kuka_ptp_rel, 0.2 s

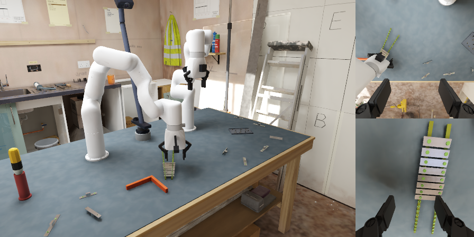R joints 70 17 -34 131 16 36 -122, 429 -59 55, 0 0 -100, -55 -84 0, 76. L joints 62 -25 -23 115 -10 88 -139, 364 145 373, 0 0 -100, 0 100 0, 89. Camera 1304 -710 613, -75 58 -31, 61 79 -2

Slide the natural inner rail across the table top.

R: PTP_REL {A1 0.07, A2 -2.91, A3 -1.67, A4 3.93, A5 -1.73, A6 -1.52, A7 2.57}
